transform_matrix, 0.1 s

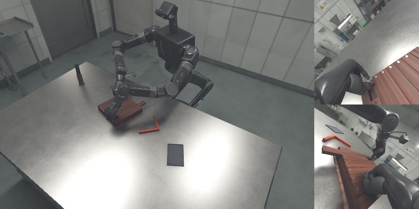R 572 75 36, 22 28 -93, 60 71 36, 0, tips 34 68 98, 21 43 63, 5 40 64, -10 38 59, -22 37 55. L 720 221 58, 0 0 -100, -100 -9 0, 2, tips 15 -34 125, 16 -57 125, 7 -45 69, -10 -42 62, -22 -41 56. Base. Camera 1042 1152 1059, -43 -59 -68, -81 59 1
right matrix: -0.769 0.601 0.217 0.572 0.639 0.715 0.284 0.075 0.015 0.357 -0.934 0.036; gripper: 0.000; thumb: 0.034 0.068 0.098; index: 0.021 0.043 0.063; middle: 0.005 0.040 0.064; ring: -0.010 0.038 0.059; little: -0.022 0.037 0.055
left matrix: 0.094 -0.996 0.001 0.720 -0.996 -0.094 0.000 0.221 0.000 -0.001 -1.000 0.058; gripper: 0.002; thumb: 0.015 -0.034 0.125; index: 0.016 -0.057 0.125; middle: 0.007 -0.045 0.069; ring: -0.010 -0.042 0.062; little: -0.022 -0.041 0.056
base: 0.000 0.000 0.000

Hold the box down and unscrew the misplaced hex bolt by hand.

right matrix: -0.766 0.604 0.219 0.572 0.643 0.720 0.263 0.072 0.001 0.342 -0.940 0.018; thumb: 0.032 0.056 0.108; index: 0.021 0.042 0.064
left matrix: 0.094 -0.996 0.000 0.721 -0.996 -0.094 0.000 0.221 0.000 0.000 -1.000 0.058; gripper: 0.003; thumb: 0.009 -0.034 0.125; index: 0.022 -0.057 0.125; ring: -0.010 -0.042 0.061
